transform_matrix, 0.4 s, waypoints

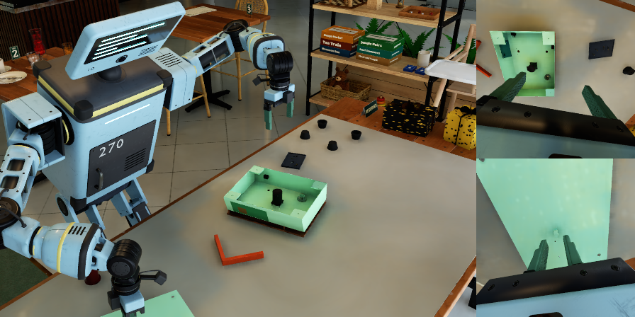R 528 -350 69, -3 -9 -100, 95 -31 0, 30. L 399 446 296, 0 0 -100, 0 100 0, 110. Base. Camera 1343 -805 1060, -58 64 -51, 75 66 -4
right matrix: 0.311 0.950 -0.032 0.528 0.946 -0.312 -0.088 -0.350 -0.094 -0.003 -0.996 0.069; gripper: 0.030
left matrix: -1.000 -0.001 0.001 0.399 -0.001 1.000 0.000 0.446 -0.001 0.000 -1.000 0.296; gripper: 0.110
base: 0.000 0.000 0.000

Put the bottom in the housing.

right matrix: 0.310 0.950 -0.027 0.530 0.946 -0.311 -0.087 -0.350 -0.091 0.001 -0.996 0.033
left matrix: -1.000 -0.001 0.002 0.399 -0.001 1.000 -0.001 0.446 -0.002 -0.001 -1.000 0.296
